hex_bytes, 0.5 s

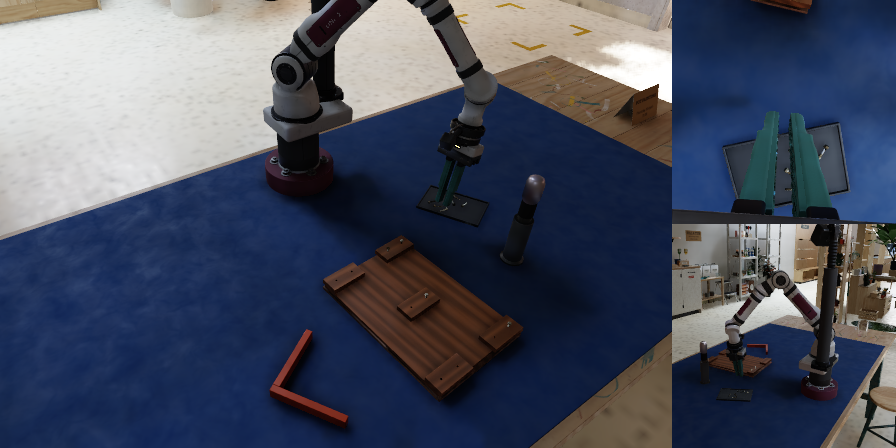R 240 669 870, -17 97 -15, -71 -2 71, 9. Camera 741, 0 65 76, 100 -1 0

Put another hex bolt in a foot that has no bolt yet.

53B7E383D80E39D79CC30
